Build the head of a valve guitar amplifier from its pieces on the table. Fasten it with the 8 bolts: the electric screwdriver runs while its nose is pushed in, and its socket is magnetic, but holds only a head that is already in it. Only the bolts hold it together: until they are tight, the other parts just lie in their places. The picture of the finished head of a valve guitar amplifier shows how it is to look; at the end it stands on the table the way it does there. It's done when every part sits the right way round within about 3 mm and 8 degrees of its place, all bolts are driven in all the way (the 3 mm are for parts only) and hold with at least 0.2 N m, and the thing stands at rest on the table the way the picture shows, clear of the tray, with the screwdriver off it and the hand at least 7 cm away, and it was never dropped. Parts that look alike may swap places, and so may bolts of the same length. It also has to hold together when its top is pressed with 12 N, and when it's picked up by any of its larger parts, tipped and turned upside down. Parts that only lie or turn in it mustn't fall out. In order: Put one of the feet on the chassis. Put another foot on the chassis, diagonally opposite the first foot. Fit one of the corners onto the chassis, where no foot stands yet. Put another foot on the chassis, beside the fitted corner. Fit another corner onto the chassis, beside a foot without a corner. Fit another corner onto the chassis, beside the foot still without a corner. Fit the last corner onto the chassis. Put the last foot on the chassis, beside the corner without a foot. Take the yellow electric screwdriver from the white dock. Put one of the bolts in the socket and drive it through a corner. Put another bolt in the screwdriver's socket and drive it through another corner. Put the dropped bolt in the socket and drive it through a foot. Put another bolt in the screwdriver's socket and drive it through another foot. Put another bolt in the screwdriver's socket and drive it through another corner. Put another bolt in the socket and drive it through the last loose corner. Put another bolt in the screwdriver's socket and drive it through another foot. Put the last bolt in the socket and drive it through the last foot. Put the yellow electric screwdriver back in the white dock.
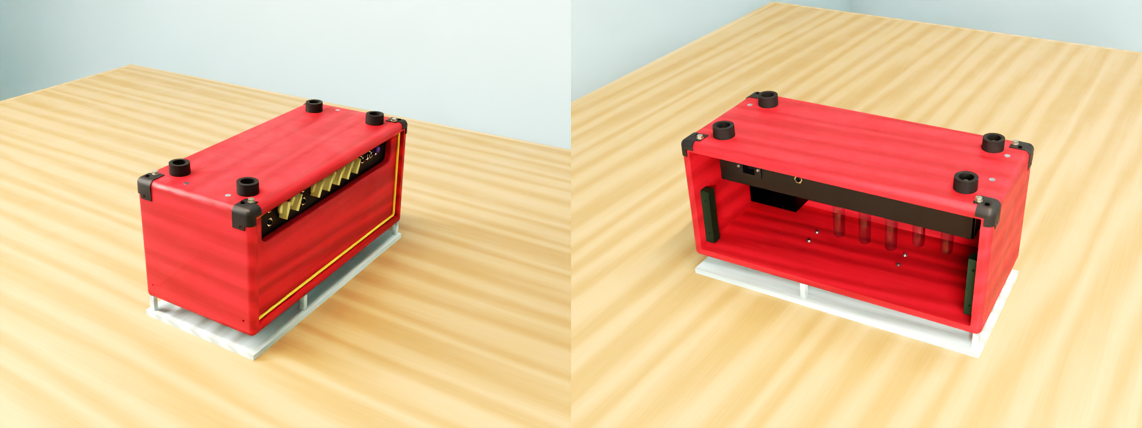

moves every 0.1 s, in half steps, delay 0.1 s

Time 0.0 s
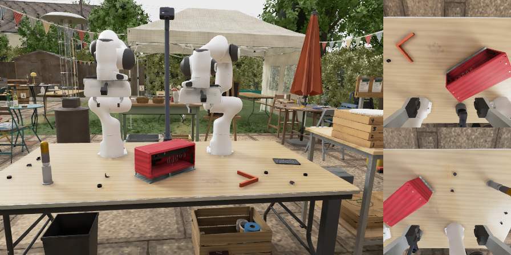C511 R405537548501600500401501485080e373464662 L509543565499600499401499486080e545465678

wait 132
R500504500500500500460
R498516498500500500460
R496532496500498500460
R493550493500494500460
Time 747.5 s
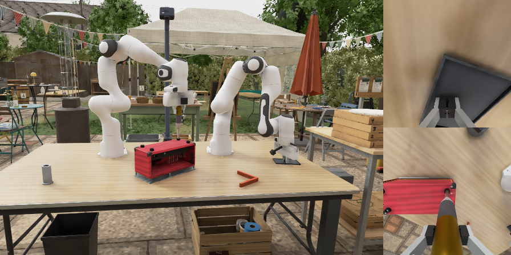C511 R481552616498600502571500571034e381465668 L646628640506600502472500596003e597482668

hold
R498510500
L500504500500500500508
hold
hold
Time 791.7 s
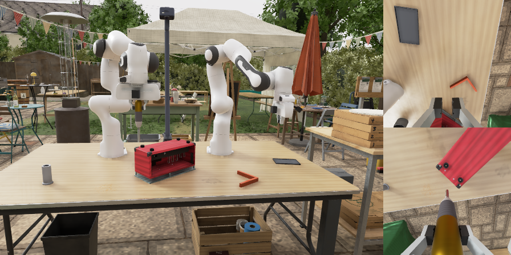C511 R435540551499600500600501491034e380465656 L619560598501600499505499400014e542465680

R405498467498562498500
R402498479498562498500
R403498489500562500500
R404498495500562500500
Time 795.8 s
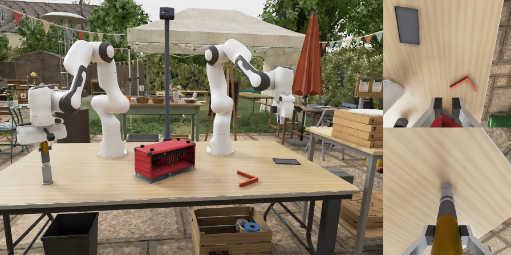C511 R329589546502600499434501425034e362469636 L619560598501600499505499400014e542465680

hold
hold
hold
R500500498500500500528
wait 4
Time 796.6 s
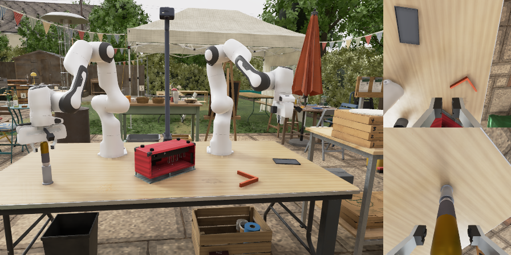C511 R329589545502600499434501425062e362469636 L619560598501600499505499400014e542465680

hold
R500498502
R498490502
R498478500
R500464500
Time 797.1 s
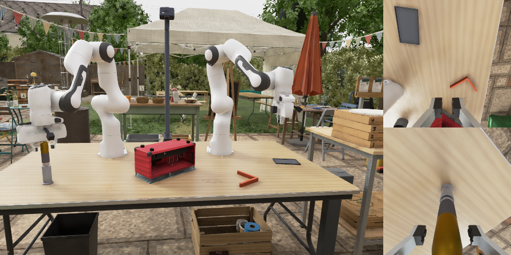C511 R329588546502600499434501425062e362469636 L619560598501600499505499400014e542465680

R504456500
R502450500
R498454500
R496466500
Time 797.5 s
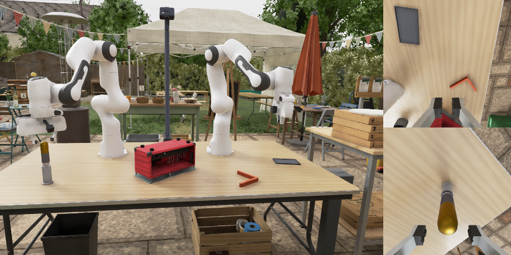C511 R329578546502600499434500425062e364467642 L619560598501600499505499400014e542465680

R498480500
R498488500
hold
hold
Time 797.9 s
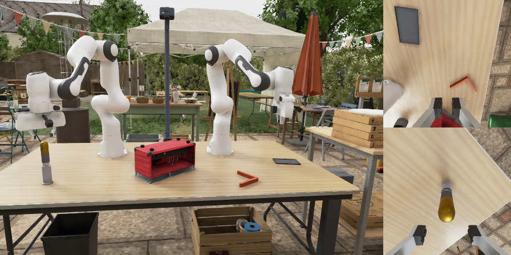C511 R329574546502600499434501425062e365467644 L619560598501600499505499400014e542465680

hold
hold
hold
hold
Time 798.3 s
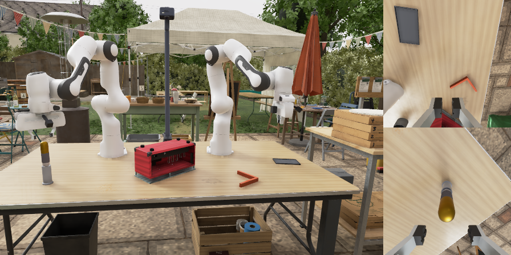C511 R329574546502600499434501425062e365467644 L619560598501600499505499400014e542465680

hold
hold
hold
hold
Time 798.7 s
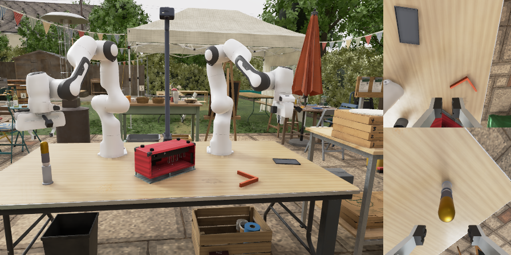C511 R329574546502600499434501425062e365467644 L619560598501600499505499400014e542465680

done
